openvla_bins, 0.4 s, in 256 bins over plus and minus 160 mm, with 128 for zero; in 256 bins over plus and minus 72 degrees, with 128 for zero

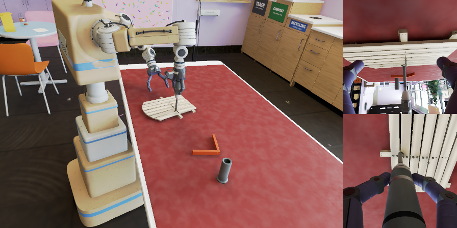R 36 -130 1281, -4 81 58, -51 -52 69, 25, tips 0 -19 145, 0 23 146. L -81 -172 1478, 29 95 -12, 88 -22 41, 109, tips 0 63 146, 0 -62 147. Base. Camera 758, 6 -83 -56

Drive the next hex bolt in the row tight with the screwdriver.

122 128 128 128 128 128 22 128 128 128 128 128 128 128 128 128 128 128 128 220 128 128 128 128 128 128 128 128 128
